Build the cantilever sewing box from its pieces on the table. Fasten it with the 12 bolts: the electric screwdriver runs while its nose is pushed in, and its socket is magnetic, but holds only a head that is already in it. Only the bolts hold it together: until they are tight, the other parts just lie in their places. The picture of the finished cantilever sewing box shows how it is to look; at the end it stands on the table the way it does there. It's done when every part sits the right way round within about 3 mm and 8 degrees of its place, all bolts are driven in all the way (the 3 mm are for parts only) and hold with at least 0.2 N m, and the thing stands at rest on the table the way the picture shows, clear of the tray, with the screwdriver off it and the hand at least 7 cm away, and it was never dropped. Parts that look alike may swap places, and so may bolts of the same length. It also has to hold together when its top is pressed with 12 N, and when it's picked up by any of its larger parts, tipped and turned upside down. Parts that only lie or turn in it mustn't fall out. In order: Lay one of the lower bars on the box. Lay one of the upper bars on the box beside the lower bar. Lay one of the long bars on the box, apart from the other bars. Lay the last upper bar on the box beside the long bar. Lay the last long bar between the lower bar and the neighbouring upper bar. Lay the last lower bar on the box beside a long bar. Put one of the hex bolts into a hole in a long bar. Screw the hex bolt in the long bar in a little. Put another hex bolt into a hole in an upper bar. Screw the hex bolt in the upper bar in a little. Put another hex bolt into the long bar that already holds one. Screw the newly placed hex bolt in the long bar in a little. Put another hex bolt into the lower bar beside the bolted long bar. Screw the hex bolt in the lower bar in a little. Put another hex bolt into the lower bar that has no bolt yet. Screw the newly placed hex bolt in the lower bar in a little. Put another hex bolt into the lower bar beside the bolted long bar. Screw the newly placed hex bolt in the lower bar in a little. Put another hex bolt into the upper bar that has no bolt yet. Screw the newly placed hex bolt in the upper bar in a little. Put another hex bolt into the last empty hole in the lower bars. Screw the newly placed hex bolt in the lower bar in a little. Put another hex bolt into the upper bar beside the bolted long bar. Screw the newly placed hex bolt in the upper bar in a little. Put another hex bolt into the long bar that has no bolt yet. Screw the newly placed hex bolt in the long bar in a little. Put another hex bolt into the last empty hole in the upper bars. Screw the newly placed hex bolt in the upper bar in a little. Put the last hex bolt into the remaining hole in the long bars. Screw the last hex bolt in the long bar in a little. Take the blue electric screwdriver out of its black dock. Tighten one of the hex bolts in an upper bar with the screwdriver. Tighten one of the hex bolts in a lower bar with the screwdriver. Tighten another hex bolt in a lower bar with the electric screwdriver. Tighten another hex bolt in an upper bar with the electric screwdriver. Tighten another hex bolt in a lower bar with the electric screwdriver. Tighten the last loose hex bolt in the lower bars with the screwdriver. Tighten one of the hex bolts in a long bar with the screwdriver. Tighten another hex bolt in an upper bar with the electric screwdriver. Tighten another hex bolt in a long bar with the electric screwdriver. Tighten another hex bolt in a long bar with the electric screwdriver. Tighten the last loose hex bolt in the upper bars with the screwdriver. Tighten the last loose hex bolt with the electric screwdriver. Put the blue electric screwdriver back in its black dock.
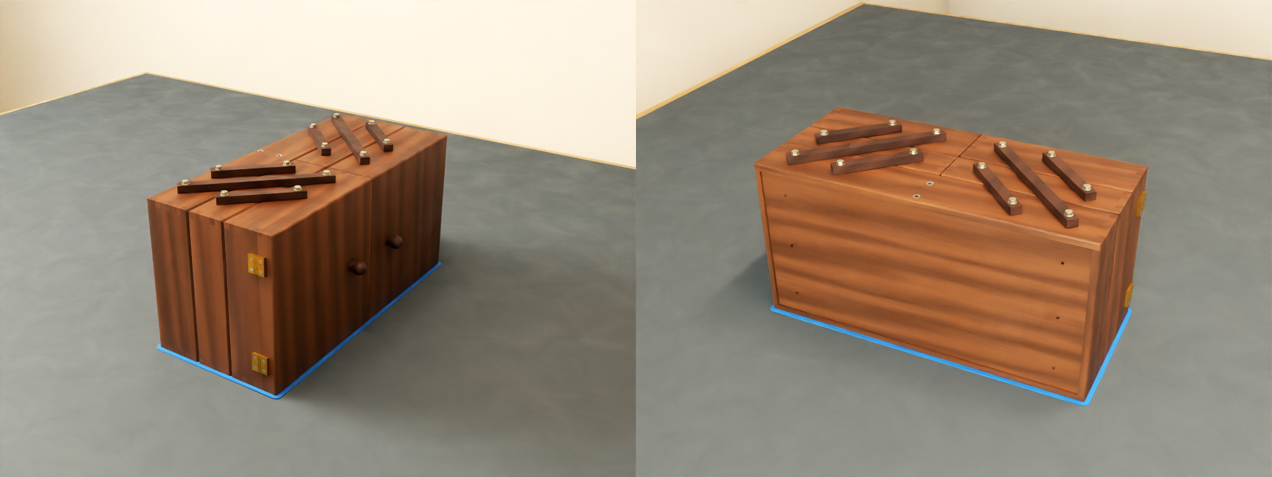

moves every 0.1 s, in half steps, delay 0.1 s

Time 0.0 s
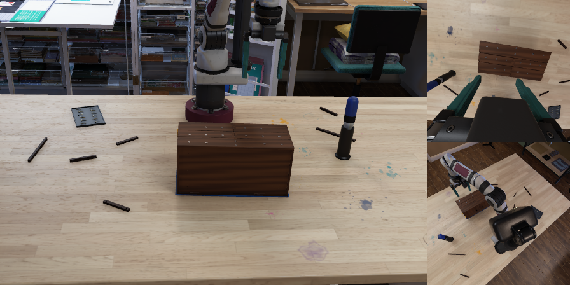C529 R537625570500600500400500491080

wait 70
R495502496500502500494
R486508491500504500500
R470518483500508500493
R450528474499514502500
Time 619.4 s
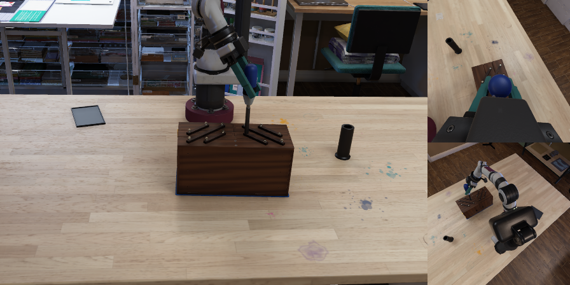C529 R533634562554582480465500407035

R500494500
R497488501
R491480501
R475472499
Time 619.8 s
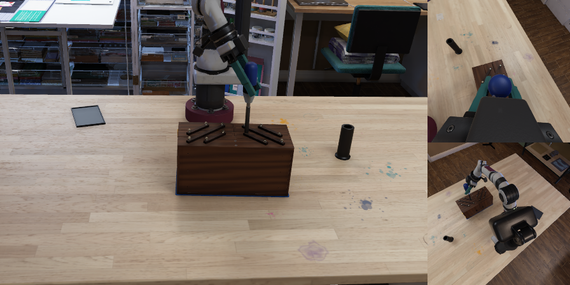C529 R532631562554582480464500407035

R459472496
R446478498
R441484498
R451492500
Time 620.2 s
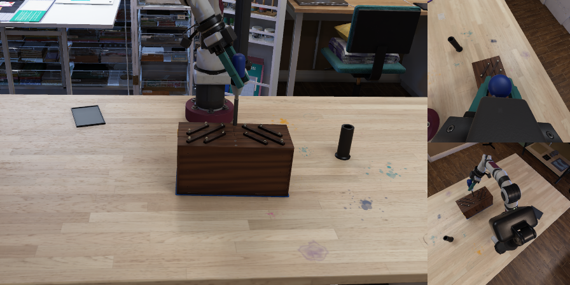C529 R523627562554582480465500407035

R466498501
R483500500
hold
hold
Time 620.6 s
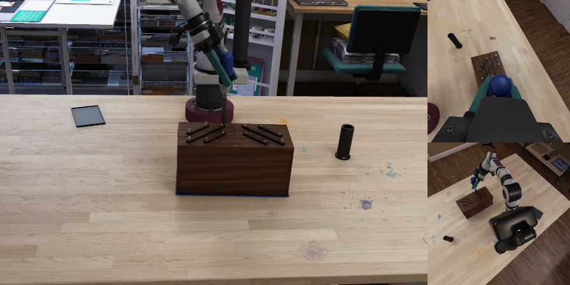C529 R517627562554582480465500407035

R500498500
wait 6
R500500500
R498506499
R498512499
R498514499
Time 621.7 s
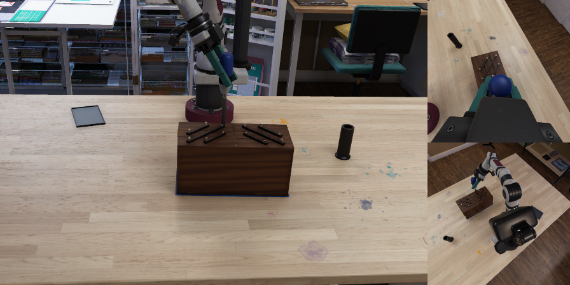C529 R517627562554582480465500406035

R500512500
R500510500
R500506500
R500504500
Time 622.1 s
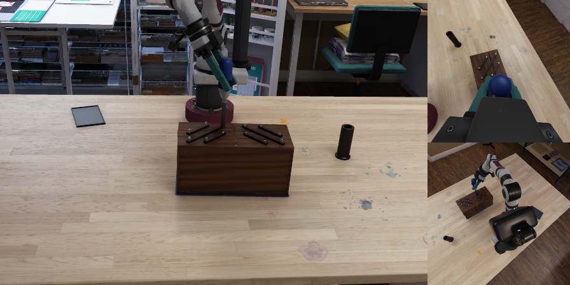C529 R517630562554582480465500406035

R500502500
R499504502
R499504502
R500502500
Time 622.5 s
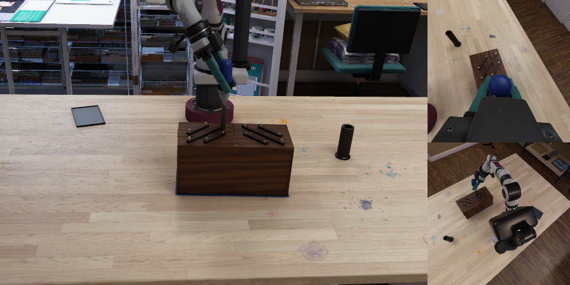C529 R517631562554582480465500406035

R501504498
R500506500
R500508500
R502508501
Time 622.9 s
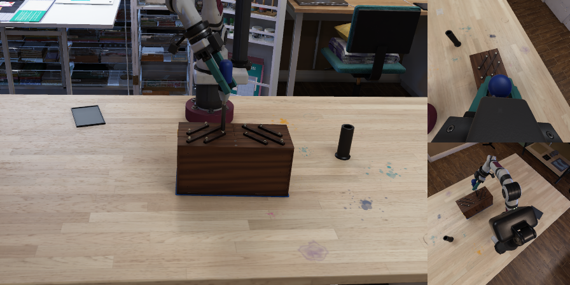C529 R517632562554582480464500407035

R502510501
R500510500
hold
R500506500
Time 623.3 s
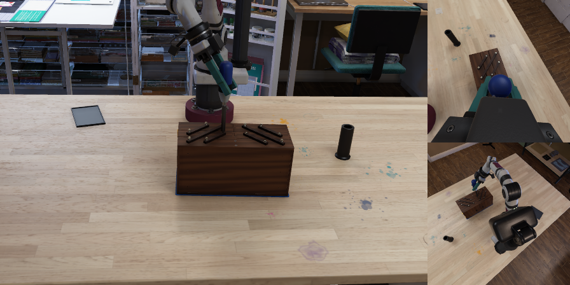C529 R517633562554582480465500407035

hold
R500506500
hold
R500508500
